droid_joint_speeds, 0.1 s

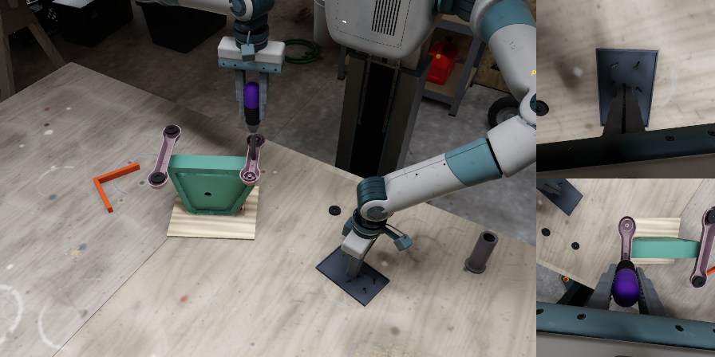R joints 94 28 -81 110 -83 99 -118, 539 -88 323, 0 0 -100, 36 -93 0, 33. L joints 88 36 -123 96 -94 53 149, 590 223 16, -1 -5 -100, 100 -5 -1, 2. Torso joints 741. Base. Camera 1266 409 976, -61 -38 -70, -53 85 0

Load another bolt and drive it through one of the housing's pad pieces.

[0.24, -0.40, -0.35, -0.58, 0.29, 0.19, -0.16, 0.82, 0.02, 0.01, 0.00, 0.03, 0.00, 0.01, 0.01, 1.00, -0.009, 0.000, 0.000, 0.00]
